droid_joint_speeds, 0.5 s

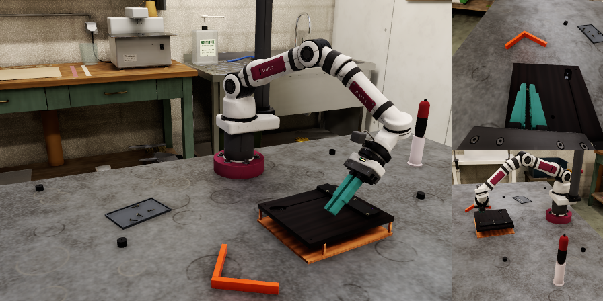R joints -20 61 66 -70 89 -77, 496 11 92, 4 -70 -71, -100 -4 -2, 6. Camera 1182 -538 537, -87 36 -34, 38 92 0

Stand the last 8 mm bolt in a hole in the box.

[-0.49, -0.18, 0.88, -0.92, -0.43, 0.71, 1.00]
